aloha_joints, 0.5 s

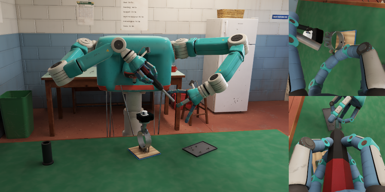R joints 69 28 -46 117 74 -73 117, 365 68 345, 9 70 -71, 93 -31 -19, 21, tips 0 -17 123, 18 0 122, 0 17 123, -16 0 123. L joints 82 72 -104 105 -19 49 155, 380 189 217, -24 -79 -57, -91 39 -16, 0, tips 0 5 111, 76 0 122, 0 -6 111, -83 0 119. Torso joints 483. Base. Camera 1522 -62 587, -96 8 -27, 8 100 1
[1.431, 1.263, -1.810, 1.834, -0.331, 0.852, 2.699, 0.00, 0.000, 0.005, 0.111, 0.076, 0.000, 0.122, 0.000, -0.006, 0.111, -0.083, 0.000, 0.119, 1.198, 0.484, -0.804, 2.042, 1.291, -1.270, 2.047, 0.17, 0.000, -0.017, 0.123, 0.018, 0.000, 0.122, 0.000, 0.017, 0.123, -0.016, 0.000, 0.123, 0.483, 0.000, 0.000, 0.000]

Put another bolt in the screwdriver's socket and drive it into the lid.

[1.454, 1.262, -1.809, 1.850, -0.331, 0.844, 2.726, 0.00, 0.000, -0.002, 0.105, 0.076, 0.000, 0.122, 0.000, 0.008, 0.098, -0.085, 0.000, 0.117, 1.199, 0.485, -0.803, 2.043, 1.292, -1.269, 2.047, 0.05, 0.001, 0.005, 0.109, -0.012, -0.003, 0.102, 0.003, -0.013, 0.103, 0.013, -0.003, 0.104, 0.483, 0.000, 0.000, 0.000]
